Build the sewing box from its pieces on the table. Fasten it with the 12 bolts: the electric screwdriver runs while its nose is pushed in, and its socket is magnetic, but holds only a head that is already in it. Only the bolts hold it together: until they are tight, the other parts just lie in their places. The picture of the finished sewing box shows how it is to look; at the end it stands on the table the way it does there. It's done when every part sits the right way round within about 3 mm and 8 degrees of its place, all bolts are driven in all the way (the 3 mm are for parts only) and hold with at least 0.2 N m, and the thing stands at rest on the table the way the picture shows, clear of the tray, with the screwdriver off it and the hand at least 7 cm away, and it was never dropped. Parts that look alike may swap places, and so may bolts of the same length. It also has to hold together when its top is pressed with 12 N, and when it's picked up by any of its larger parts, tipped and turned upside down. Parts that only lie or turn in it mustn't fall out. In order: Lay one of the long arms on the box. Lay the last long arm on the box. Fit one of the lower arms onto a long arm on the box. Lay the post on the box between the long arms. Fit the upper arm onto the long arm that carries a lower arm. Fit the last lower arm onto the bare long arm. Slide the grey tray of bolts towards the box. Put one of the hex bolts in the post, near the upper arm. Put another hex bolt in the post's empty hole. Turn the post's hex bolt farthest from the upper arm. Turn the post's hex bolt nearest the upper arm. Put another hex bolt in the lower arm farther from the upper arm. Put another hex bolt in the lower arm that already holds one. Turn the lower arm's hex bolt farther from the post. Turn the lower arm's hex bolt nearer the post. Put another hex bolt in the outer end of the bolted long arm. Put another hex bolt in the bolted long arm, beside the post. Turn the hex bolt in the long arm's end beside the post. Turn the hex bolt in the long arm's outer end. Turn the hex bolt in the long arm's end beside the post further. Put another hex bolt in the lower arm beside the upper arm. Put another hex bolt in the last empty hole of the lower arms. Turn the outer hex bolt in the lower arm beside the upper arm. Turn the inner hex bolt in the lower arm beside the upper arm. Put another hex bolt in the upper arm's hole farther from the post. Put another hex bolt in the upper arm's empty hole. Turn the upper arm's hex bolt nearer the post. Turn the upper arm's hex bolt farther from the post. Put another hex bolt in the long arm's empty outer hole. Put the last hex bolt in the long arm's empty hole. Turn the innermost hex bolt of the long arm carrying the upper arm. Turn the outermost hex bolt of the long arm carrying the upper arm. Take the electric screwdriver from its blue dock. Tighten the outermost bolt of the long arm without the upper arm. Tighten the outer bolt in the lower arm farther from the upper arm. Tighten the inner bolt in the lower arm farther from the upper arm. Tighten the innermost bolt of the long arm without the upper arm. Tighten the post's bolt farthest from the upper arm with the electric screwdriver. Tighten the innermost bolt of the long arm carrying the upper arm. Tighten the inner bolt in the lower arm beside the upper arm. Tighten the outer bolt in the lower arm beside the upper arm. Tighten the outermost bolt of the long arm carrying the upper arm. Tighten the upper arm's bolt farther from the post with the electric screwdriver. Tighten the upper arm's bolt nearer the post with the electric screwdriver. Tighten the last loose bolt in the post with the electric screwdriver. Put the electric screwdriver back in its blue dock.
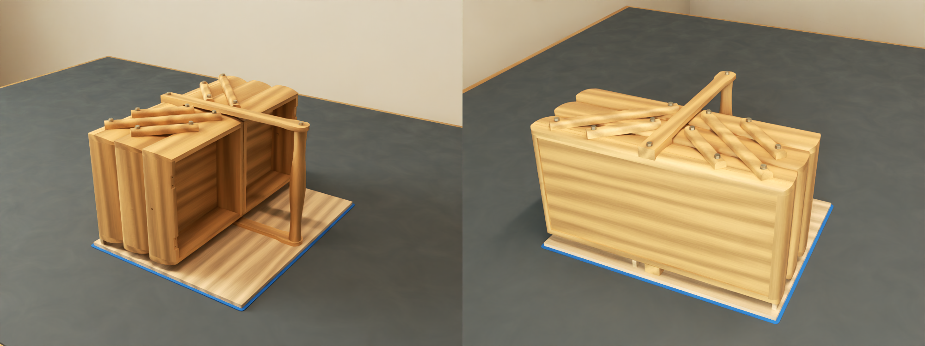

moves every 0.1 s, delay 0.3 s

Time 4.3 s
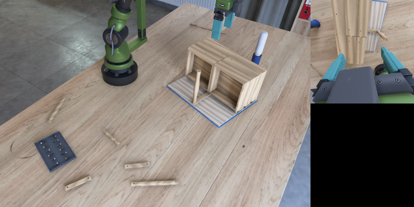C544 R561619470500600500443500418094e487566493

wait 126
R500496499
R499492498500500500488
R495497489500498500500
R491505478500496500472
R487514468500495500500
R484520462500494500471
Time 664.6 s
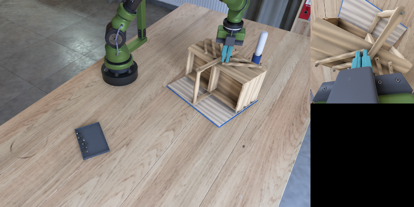C544 R568647466499600500403500523006e501573501

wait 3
R500501500
R500502500
R500503500
hold
hold
R500502500
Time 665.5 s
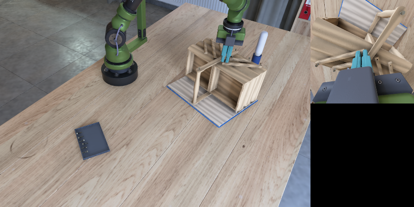C544 R568647466500600500403500523006e501573501

hold
R500502499
R499502500
hold
R499503501
hold
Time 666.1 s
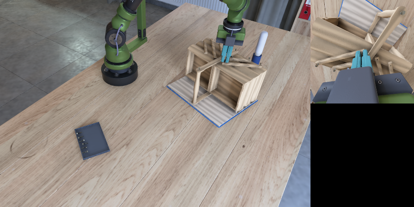C544 R568647466500600500403500523006e501573501

R500502501
R501502501
hold
R501503500
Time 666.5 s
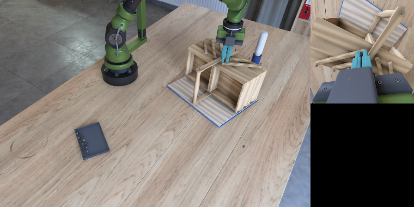C544 R568647466500600499403500523006e500573501

R501503499
R500502498
hold
R499502499
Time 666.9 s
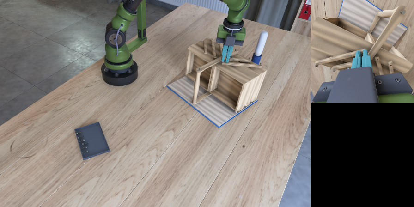C544 R569647466499600500403500523006e501573501

R498502499
R497502499
R497502500
R498503501
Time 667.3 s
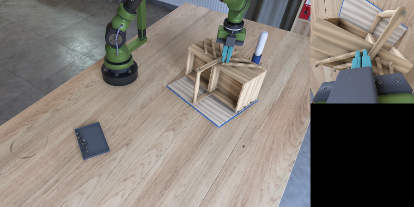C544 R569647465500600500403500523006e501573500

R498503502
hold
R499502503
R500502504501500500500
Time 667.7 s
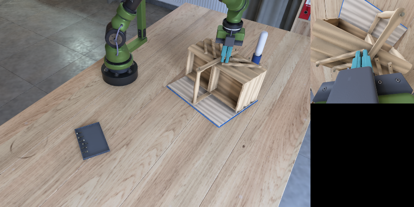C544 R568647465500600499403500523006e500573500

R501502505
R501501502
R500501499
R500502499
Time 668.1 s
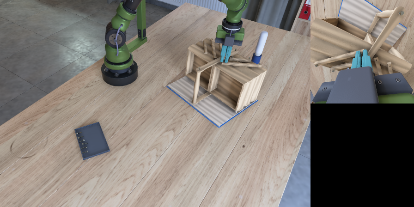C544 R568647466500600500403500523006e500572501

R500502499
R500503499
hold
hold
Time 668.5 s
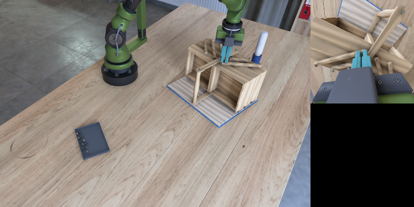C544 R568647466500600500403500523006e500572501

R500502500
hold
hold
hold
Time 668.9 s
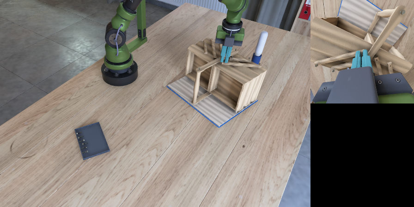C544 R568647466500600500403500523006e500572501

hold
R500502499
hold
R499502500
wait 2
R499502501
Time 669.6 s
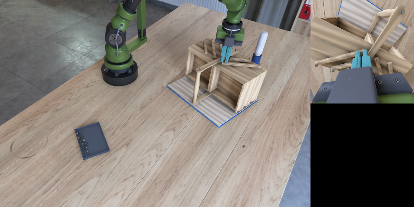C544 R568647466500600500403500523006e500573501

R500502501
R501502501
hold
R501502500
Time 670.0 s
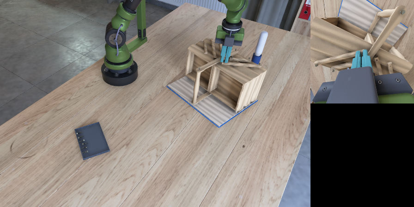C544 R568647466500600500403501523006e500572501

R501502499
hold
hold
R499502498
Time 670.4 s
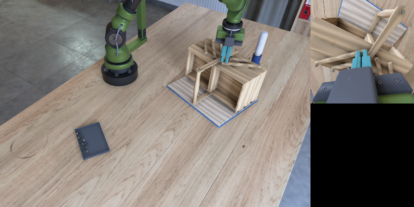C544 R568647466500600500403500523006e500573501

R498502498
R497502498
hold
R497502498
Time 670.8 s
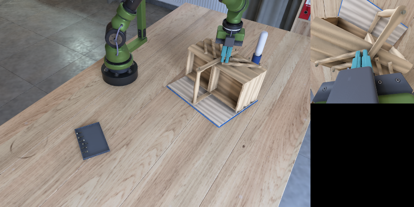C544 R568647466500600500403500523006e500573500

R496502498
R496502499
R498502500
R499502498
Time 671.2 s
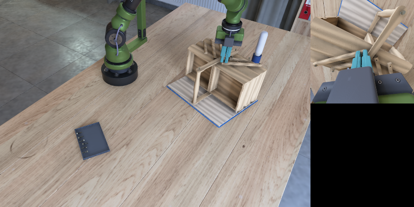C544 R568647466501600501403501523006e500572500

hold
hold
hold
R500502498
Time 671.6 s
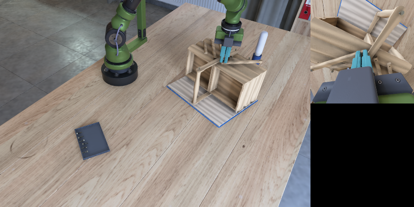C544 R567648466500600501403500523006e500572501

hold
hold
R499502499
hold
R500502500
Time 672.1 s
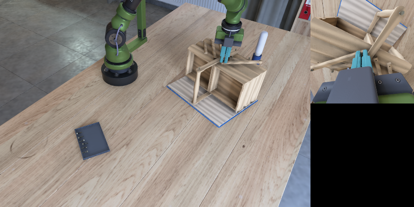C544 R567648466500600501403500523006e500572500

R501502500
R501502501
R502502502
R503502503
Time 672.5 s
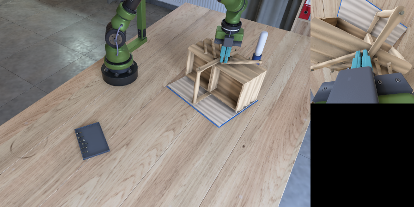C544 R567648466500600500403500523006e500572501

R503502503
R503502503501500500500
hold
R502502504
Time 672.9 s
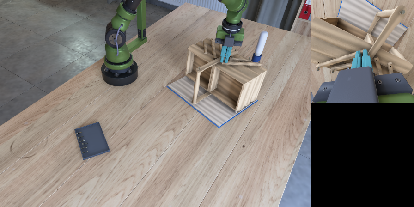C544 R568647466500600499403500524006e500573501

R502502503
hold
R502502502
R501502501
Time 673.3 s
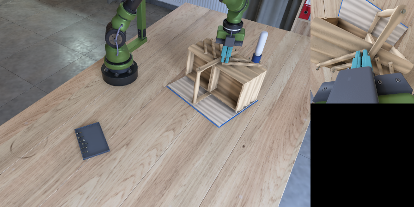C544 R568648466499600499403500524006e501573501

R500502501
R499502500
R499502499
R498502498
